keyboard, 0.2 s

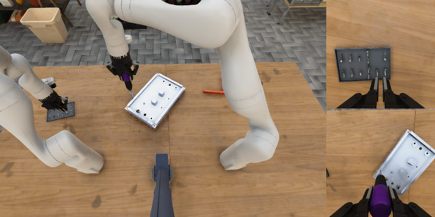R -166 555 475, -1 100 -1, 100 1 2, 31. L -537 742 417, 4 100 0, 97 -4 23, 8. Camera 808, 0 87 49, 100 0 0

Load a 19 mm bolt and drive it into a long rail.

R> x30 L> a6 f12 s2 q2 j1
